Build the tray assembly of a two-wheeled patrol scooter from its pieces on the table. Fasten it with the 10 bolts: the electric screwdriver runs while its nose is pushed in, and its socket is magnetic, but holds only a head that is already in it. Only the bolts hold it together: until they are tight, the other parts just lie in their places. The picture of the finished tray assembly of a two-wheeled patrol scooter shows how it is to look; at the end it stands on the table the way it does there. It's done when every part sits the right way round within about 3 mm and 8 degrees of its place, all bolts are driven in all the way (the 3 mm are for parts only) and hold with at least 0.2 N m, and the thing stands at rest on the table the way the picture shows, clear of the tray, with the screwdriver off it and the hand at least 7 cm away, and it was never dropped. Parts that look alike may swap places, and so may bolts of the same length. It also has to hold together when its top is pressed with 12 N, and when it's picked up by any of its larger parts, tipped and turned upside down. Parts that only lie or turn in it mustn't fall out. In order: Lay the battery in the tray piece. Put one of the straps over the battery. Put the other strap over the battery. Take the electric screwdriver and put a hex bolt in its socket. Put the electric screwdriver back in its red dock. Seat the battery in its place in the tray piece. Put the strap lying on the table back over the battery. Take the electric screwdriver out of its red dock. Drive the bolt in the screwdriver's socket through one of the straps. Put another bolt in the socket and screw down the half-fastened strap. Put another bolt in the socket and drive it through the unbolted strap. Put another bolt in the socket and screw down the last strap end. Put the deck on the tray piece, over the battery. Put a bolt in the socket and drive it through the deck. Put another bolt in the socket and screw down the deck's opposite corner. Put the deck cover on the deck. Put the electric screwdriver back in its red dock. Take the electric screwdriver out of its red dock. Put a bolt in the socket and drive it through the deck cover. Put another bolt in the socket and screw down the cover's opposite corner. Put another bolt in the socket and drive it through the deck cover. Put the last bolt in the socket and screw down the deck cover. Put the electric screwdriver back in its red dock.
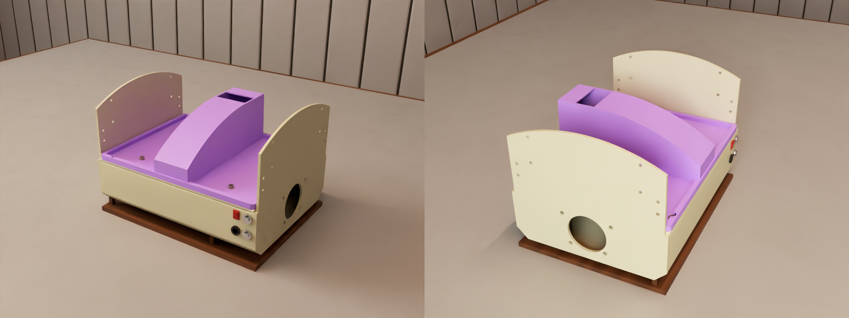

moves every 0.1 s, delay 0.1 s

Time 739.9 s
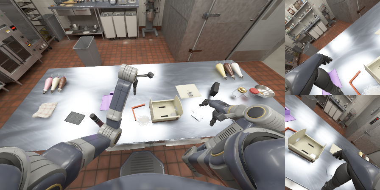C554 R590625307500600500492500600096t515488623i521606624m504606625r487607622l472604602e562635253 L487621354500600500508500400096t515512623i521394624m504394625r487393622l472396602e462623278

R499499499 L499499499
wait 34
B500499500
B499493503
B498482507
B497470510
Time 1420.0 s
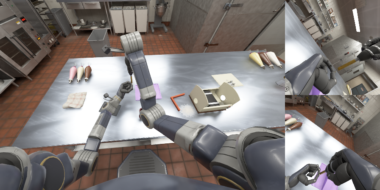C554 R482595364493600502491497600027t515528623i523569625m507571625r490543556l479542551e512603293 L484631366594479527527500404000t518461606i520449607m506455564r490458557l479459552e437634250

hold
hold
hold
hold
hold
hold
hold
Ri498487496
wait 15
L500498499
L498497499501500501500
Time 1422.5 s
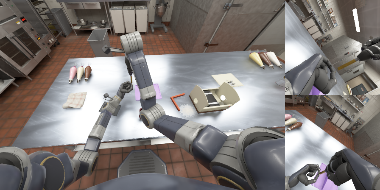C554 R482595364493600502491497600027t515528623i523569625m507571625r490543556l479542551e512603293 L484631366594479527527500404000t518461606i520449607m506455564r490458557l479459552e437634250

L497496500501500502500
L499496500
L501497499
hold
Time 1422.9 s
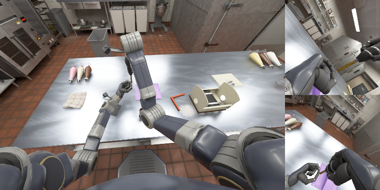C554 R482595364493600502491497600027t515528623i523569625m507571625r490543556l479542551e512603293 L483629366594480527527501404000t518461606i520449607m506455564r490458557l479459552e436634250

hold
hold
hold
Rt503530488
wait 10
Ri499487496
L500499498500500499500i500503499
hold
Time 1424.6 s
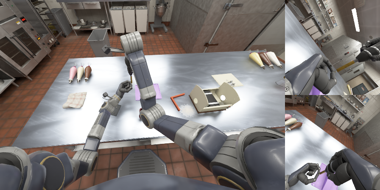C554 R482595364493600502491497600027t515528623i524569625m507571625r490543556l479542551e512603293 L483629366594480527527501404000t518461606i520449607m506455564r490458557l479459552e436634250

Rm499483493 L500497498
Ri498488497 L500495499
L500495499e495498502
L501495500
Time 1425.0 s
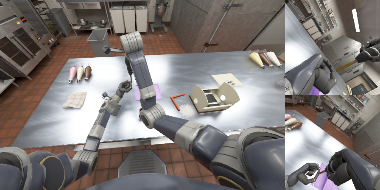C554 R482595364493600502491497600027t515528623i524569625m507571625r490543556l479542551e512603293 L483628366594479527527501404000t518461606i519449608m506455564r490458557l479459552e436634250

L501495500
L501495499
L501496499
L501496499i501504498
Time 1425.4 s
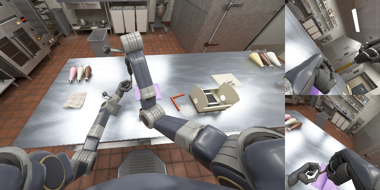C554 R482594364493600502491497600027t515528623i524569625m507571625r490543556l479542551e512603293 L483627366594479527527501404000t518461606i519449608m506455564r490458557l479459552e435634250

L501497499
L501500499
L501503499
Rt504530488 L501506498
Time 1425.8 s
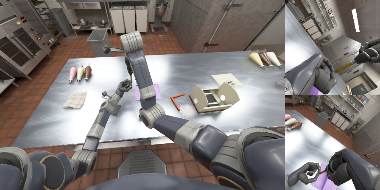C554 R482594364494600502491497600027t515528623i524569625m507571625r490543556l479542551e512603293 L483627366594479527527501404000t518461606i520449608m506455564r490458557l479459552e435634250

Ri498487496 L501507498
L501505499
L500502499
hold
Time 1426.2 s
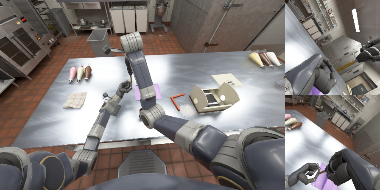C554 R482595364493600502491497600027t516528623i524569625m507571625r490543556l479542551e512603293 L483630366594479527527501404000t518461606i520449608m506455564r490458557l479459552e436634250

hold
Li500504497
hold
hold
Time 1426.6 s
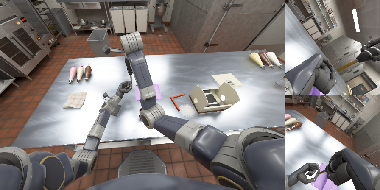C554 R482595364493600502491497600027t516528623i524569625m507571625r490543556l479542551e512603293 L483630366594479527527501404000t518461606i519449608m506455564r490458557l479459552e436634250

Lt501496499
hold
hold
Lt501496498
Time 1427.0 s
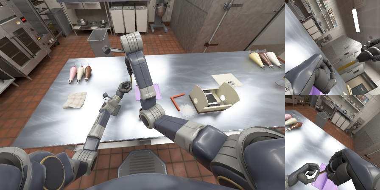C554 R482595364493600502491497600027t516528623i524569625m507571625r490543556l479542551e512603293 L483630366594479527527501404000t518461606i519449608m506455564r490458557l479459552e436634250

hold
Rt502530488
hold
hold
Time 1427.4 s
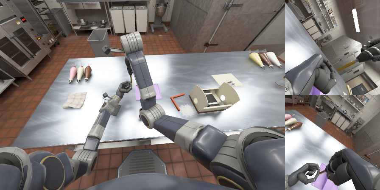C554 R482595364493600502491497600027t516528623i524568625m507571625r490543556l479542551e512603293 L483630366594479527527501404000t518461606i519449608m506455564r490458557l479459552e436634250

L500498499
L500497500499500501500
L500497500
L500497500
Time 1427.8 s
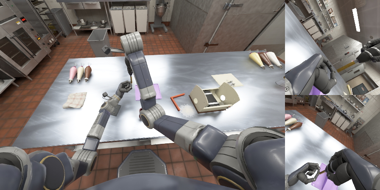C554 R482595364493600502491497600027t516528623i524568625m507571625r490543556l479542551e512603293 L482629366594480527527500404000t518461606i519449608m506455564r490458557l479459552e435634250

Rt503530488 L501497499
hold
hold
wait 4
Lt501493496i502506496m500500501
